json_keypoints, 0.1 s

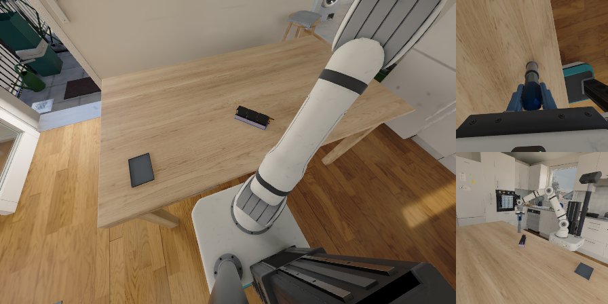R 342 -474 939, 0 -1 -100, -98 19 0, 29. Base. Camera -13 126 1418, 48 -18 -86, -35 -94 0
{"arm": {"points": [342.4, -473.3, 1058.8, 366.3, -478.7, 938.8, 318.3, -469.6, 938.8]}, "base": [0.0, 0.0, 0.000]}

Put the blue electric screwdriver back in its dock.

{"arm": {"points": [342.0, -473.0, 1059.5, 352.4, -476.0, 939.6, 332.3, -472.2, 939.5]}}
